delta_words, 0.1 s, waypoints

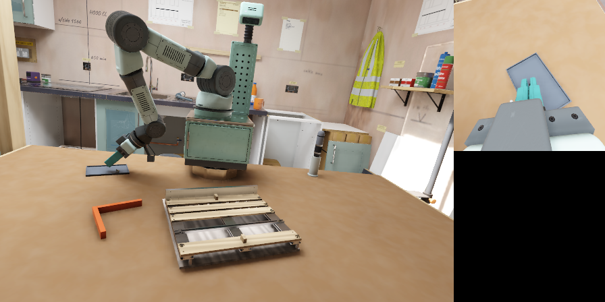R -405 359 943, -71 70 -5, -7 0 100, 6. Camera 1160, 3 27 96, 99 -11 0

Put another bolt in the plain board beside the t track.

R left 1 up 8 near 100 tipaway 1 ccw 2 tipright 13 close 6
